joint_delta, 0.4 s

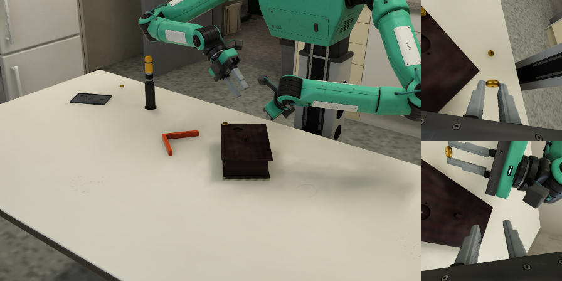R joints 51 44 -69 123 -109 49 -100, 466 -11 238, 12 75 -65, 11 64 76, 34. L joints 40 39 -66 112 96 -80 -41, 355 57 136, -53 -51 -68, -85 33 41, 19. Torso joints 716. Base. Camera 1791 862 860, -71 -53 -45, -60 80 1

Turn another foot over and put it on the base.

L416519613469608604221481 B500500500
